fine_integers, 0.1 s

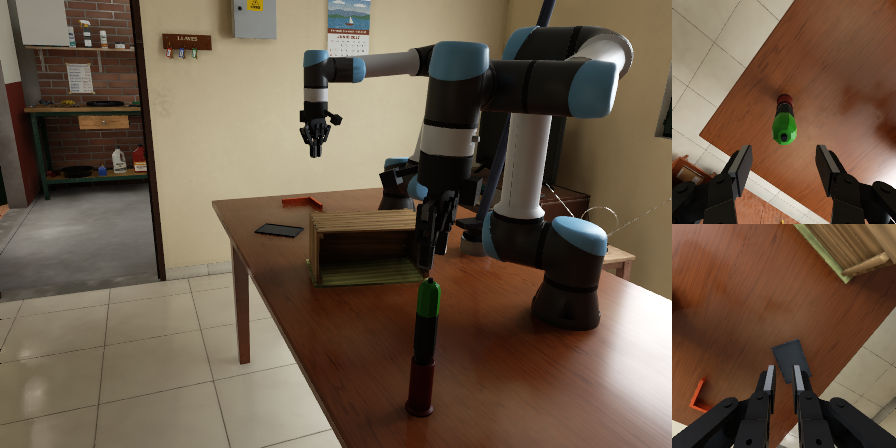R 449 -278 302, -1 0 -100, 86 52 -1, 16. L 563 589 295, 3 -3 -100, -77 -64 -1, 62. Camera 963 1176 561, -36 -88 -31, -93 37 2
44930,-27822,30203,-15412,-27286,25,1603,56288,58907,29480,28315,-13317,641,6191

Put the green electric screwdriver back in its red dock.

44939,-27828,30204,-15414,-27286,19,1603,56283,58914,30827,28284,-13301,591,6193
